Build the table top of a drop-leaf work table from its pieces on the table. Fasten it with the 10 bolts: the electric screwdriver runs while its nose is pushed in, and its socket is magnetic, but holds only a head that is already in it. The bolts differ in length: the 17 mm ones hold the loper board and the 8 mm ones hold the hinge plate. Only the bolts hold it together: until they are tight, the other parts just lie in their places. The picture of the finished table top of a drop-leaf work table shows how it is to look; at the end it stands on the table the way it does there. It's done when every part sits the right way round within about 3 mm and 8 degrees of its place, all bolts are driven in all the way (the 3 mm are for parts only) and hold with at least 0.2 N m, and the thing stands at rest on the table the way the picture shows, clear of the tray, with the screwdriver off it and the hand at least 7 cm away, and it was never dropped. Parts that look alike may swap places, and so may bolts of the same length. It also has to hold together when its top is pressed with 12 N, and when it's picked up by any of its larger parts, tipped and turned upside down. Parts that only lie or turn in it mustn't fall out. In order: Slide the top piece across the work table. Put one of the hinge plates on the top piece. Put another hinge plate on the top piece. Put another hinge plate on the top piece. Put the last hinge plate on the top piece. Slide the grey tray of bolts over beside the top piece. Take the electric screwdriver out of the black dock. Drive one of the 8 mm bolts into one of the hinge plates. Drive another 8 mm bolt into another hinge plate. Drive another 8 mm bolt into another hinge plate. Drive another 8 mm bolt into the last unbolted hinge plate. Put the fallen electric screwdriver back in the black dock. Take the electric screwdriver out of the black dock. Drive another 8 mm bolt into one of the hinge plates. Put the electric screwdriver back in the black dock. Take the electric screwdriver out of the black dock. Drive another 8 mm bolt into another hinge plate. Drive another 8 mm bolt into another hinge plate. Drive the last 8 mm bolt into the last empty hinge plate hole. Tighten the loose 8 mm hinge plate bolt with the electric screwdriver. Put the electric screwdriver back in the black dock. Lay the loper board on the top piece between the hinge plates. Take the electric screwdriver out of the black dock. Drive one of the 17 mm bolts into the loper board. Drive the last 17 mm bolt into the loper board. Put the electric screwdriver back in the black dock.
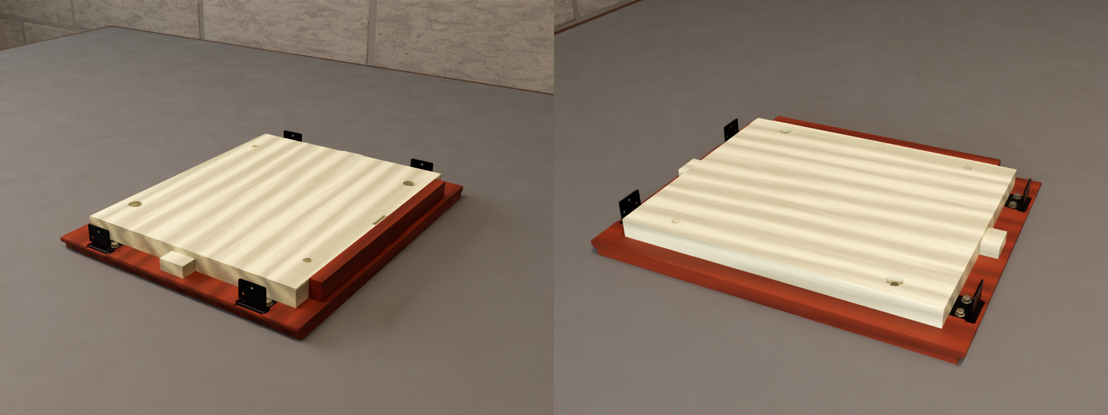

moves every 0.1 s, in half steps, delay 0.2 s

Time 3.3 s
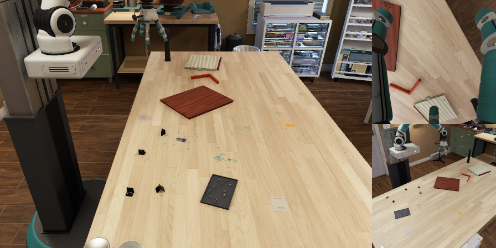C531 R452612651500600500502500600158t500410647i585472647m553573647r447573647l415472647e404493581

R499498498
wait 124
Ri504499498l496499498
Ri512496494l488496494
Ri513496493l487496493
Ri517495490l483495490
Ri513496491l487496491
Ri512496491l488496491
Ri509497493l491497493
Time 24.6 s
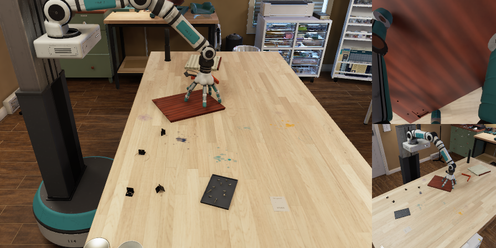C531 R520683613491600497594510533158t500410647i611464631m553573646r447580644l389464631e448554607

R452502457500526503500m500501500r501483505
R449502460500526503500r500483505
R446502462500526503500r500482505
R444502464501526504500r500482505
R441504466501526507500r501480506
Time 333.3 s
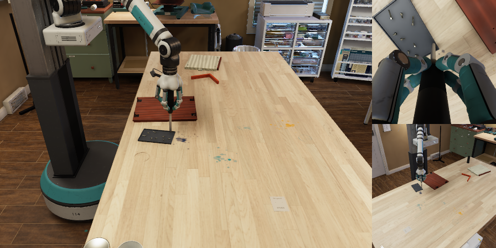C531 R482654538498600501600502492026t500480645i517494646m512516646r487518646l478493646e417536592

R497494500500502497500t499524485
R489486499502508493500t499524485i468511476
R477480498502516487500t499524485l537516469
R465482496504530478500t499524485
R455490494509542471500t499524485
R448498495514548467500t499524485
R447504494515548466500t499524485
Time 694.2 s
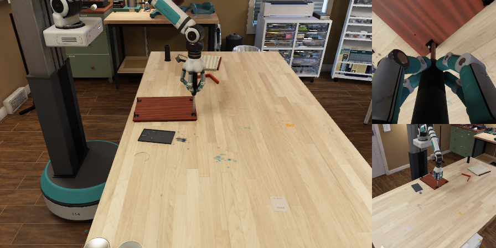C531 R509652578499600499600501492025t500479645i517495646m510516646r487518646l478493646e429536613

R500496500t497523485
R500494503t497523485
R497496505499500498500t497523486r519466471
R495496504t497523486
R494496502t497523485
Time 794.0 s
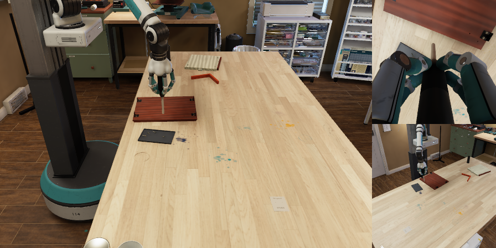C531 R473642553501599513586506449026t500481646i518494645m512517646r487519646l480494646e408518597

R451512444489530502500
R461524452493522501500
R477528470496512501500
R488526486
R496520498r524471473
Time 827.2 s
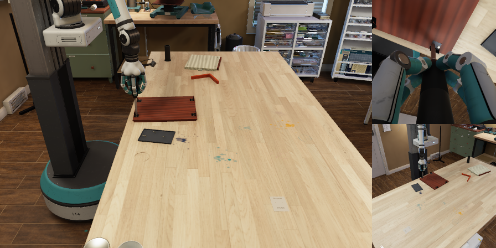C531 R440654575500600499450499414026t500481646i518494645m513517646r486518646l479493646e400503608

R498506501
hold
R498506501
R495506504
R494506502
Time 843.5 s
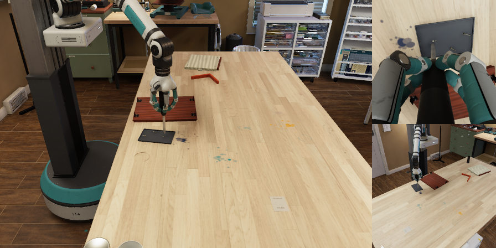C531 R475652528498600500469499595026t500481646i518493645m514516646r487519646l480494646e413537588

R498504501
R497502503
R497500503
hold
R498500504500508500500
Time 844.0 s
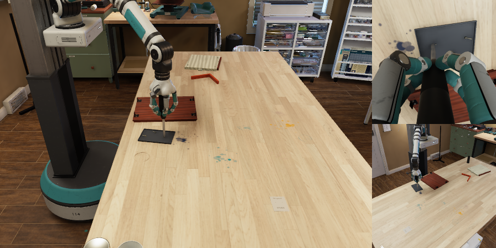C531 R475655527498600500469499595026t500481646i518493645m514516646r487519646l480494646e413539587

R500500506500532500500
R500500506500550500500
R501500507500558500500
R501500507500558500500
R499500508500558500500
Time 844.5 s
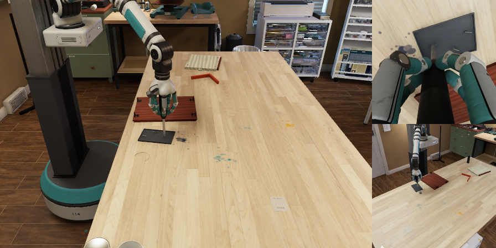C531 R475655528498600500489499599026t500481646i518493645m514516646r487519646l480494646e413539587

R501500510502560499500
R501500510502560499500
R502500509500558500500
R502500509500558500500
R501500510500558500500
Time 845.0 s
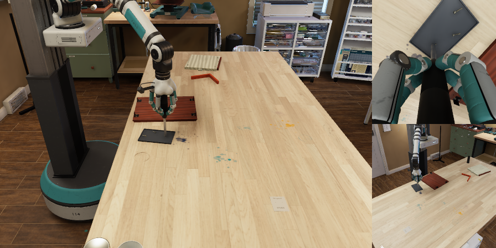C531 R476655529499600502543499590026t500481646i518493645m514516646r487519646l480494646e413538588

R499500508500558500500
R501500510502558499500
R501500510502560499500
R502498509500560500500
R502498509500558500500
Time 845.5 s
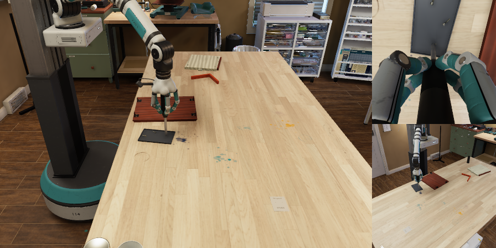C531 R476655531499600502583499555026t500481646i518493645m514516646r487519646l480494646e414538588

R502500509500558500500
R502500509500558500500
R502500509500558500500
R502500509502558499500
R502500509502558499500
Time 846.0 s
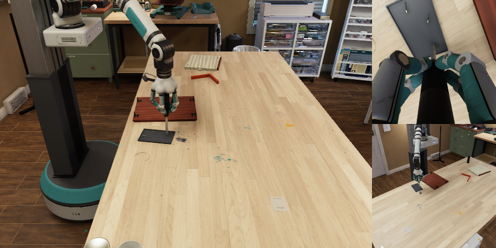C531 R477655533500600502600500503026t500481646i518493645m514516646r487519646l480494646e414537589

R501500510500558500500
R501500510500558500500
R502500509500558500500m475470470
R502500509500558500500
R504500510500558500500
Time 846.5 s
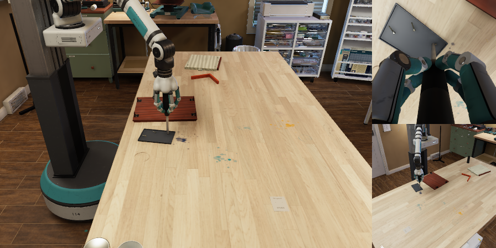C531 R478655534501600501589500455026t500481646i518493645m514516646r487519646l480494646e414536590

R505500512500552500500
R506500513500534497500
R506500513500518497500
R506500513
R505500512500498500500
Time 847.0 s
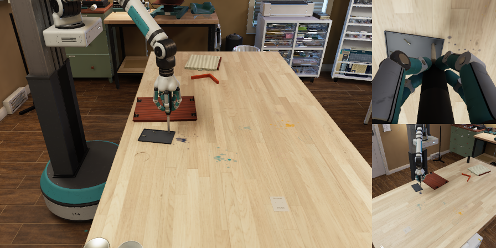C531 R480655537502600500555499416026t500481646i518493645m514516646r487519646l479494646e415535592

R504500507500488500500
R500500503500478500500
R498500501502470499500l536512472
R497498500502472499500
R499498498500484500500
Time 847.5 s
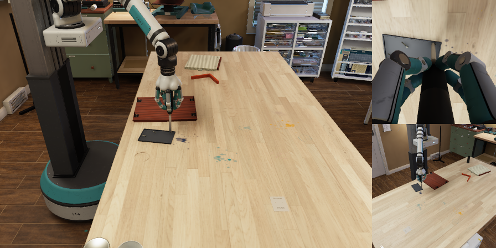C531 R481655539502600500556499417026t500481646i518493645m514516646r487519646l479494646e416534593

R500496500500494500500
R498494501
hold
R498492501
hold
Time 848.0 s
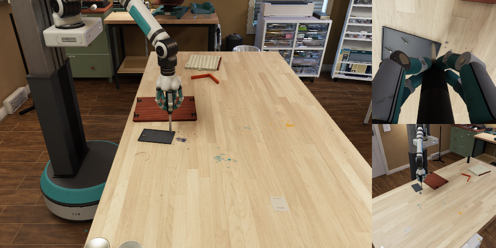C531 R481655538502600501568499427026t500481646i518493645m514516646r487519646l479494646e416535592

R498490501
hold
hold
Ri465512471
hold
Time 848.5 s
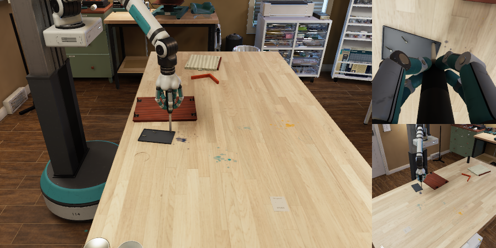C531 R481654538502600501568499427026t500481646i518493645m514516646r487519646l479494646e415534592

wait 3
R490490501500504494500
R480480499502510487500
R464480495507516475500
R447490494510524462500
R440502492511528458500
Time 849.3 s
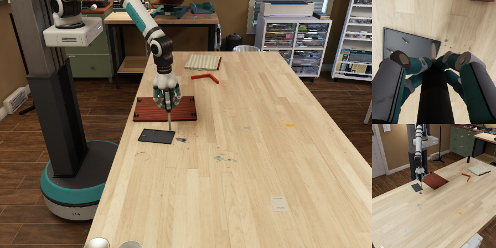C531 R480653538506600501566497425026t500481646i518493645m514516646r487519646l479494646e413531592

R442508492512528463500
R445512492514526464500
R448514492515524466500
R447520494519522464500l536511472
R445526495523524459500
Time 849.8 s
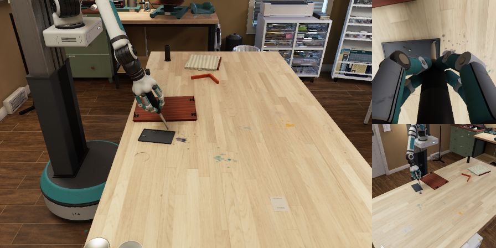C531 R465654536544590506540487409026t500481646i518493645m514516646r487519646l479494646e399521586

R444532493527526455500
R442542492532526451500
R444550493533524450500
R452554494532518451500
R462552496527514455500
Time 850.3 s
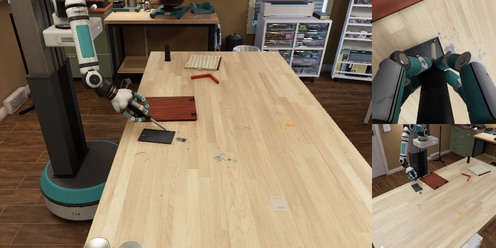C531 R452663533577563512515500401026t500481646i518493645m514516646r487519646l480494646e386531572

R475544498516508467500
R486532502507502478500m476469470
R493516504504500489500
hold
hold
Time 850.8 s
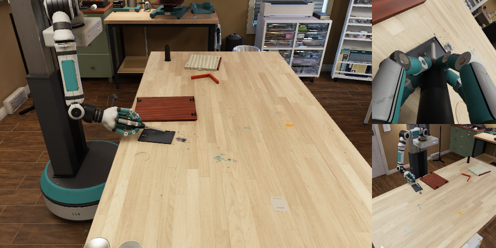C531 R445674533593533513509514401026t500481646i518493645m514516646r487519646l479494646e377558560

hold
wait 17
R507500505
R514504507
R515504508
R512504508
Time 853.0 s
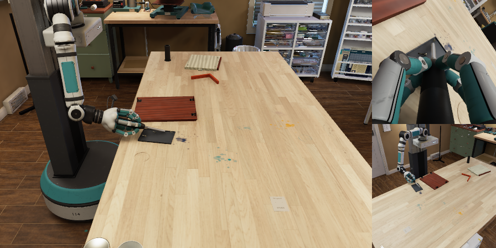C531 R446675533593533513509515401026t500481646i518493645m514516646r487519646l480494646e377559560

R511502506
R509500508
R511498506
R510498505498500501500
R508498503
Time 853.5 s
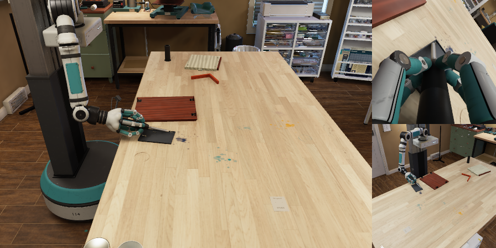C531 R449676534594532513509515401026t500481646i518493645m514516646r487519646l480494646e380561561

R507498502
R508498501
R508498501
R508498501
R507498502
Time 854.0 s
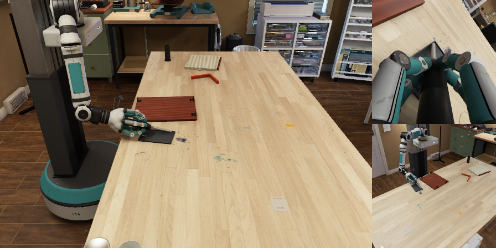C531 R452676534594532512508514401026t500481645i518493645m514516646r488519646l480495646e381561561

R507498502
R505498503504500502500
R504498502525508505500
R504498502548516509500
R504496502556520509500m475470470l536510472
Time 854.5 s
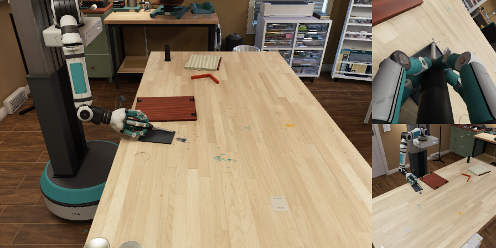C531 R454676534594532513508515401026t500481645i518493645m514516646r488519646l480495646e382561562

R505498503559520510500
R504498502559520510500
R503498503559520510500
R504498505559520510500i465513471
R503498503560520511500
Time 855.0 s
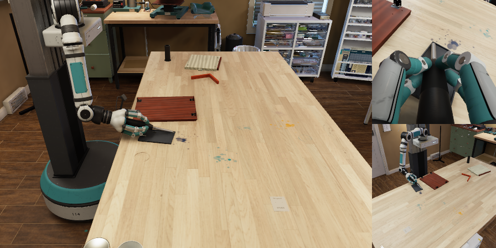C531 R454676533594533512489560421026t500481646i518493645m514516646r488519646l480494646e382561562

R503498503560520511500
R503498503559520510500t501524485l536510473
R503500503559520510500
R503500503559520510500
R503498503560520511500
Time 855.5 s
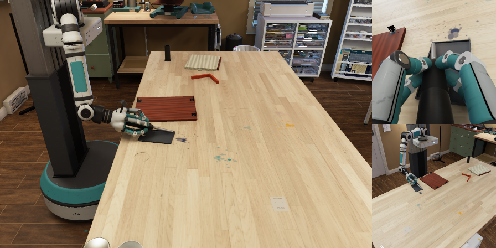C531 R454676533593534512472589463026t500481646i518493645m514516646r488519646l480494646e383560562

R503498503560520511500
R503500503559520510500
R503500503559520510500
R503498503559520510500
R503498503559520510500t501524484
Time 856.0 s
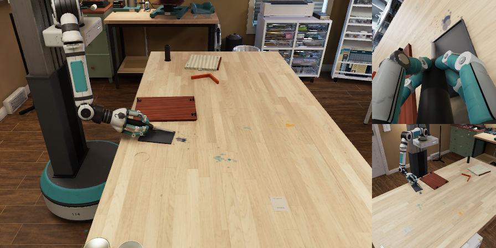C531 R454676533593535512463589526026t500481646i518493645m514516646r488519646l480494646e383560562

R504500505559520510500t501524484
R504500505559520510500r521470474
R503500503559520510500t501524484
R503498503556518509500t501524484
R504498505536512505500t501524484
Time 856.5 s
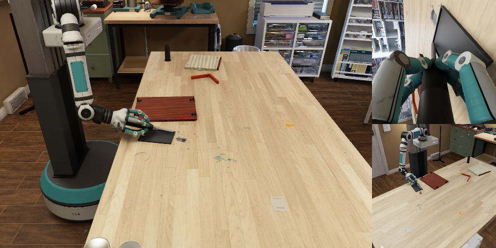C531 R454676533593536513467557575026t500481646i518492645m514516646r488519646l480494646e383560562

Rt501524484
Rt501524484
Rt501524484
Rt501524484
Rt501524484i466514471m474470470
R501494502t501524484
